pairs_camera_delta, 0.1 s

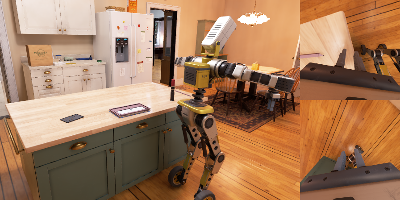R 858 59 1470, -2 95 30, -13 30 -95, 27. L 535 -76 2128, -8 96 27, 20 28 -94, 24. Base. Camera 620, 2 -95 -30

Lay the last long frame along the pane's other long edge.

R: position x=+0 y=+0 z=+0 | L: position x=-30 y=-14 z=+37 rotation rx=-2.0 ry=+21.6 rz=+6.5
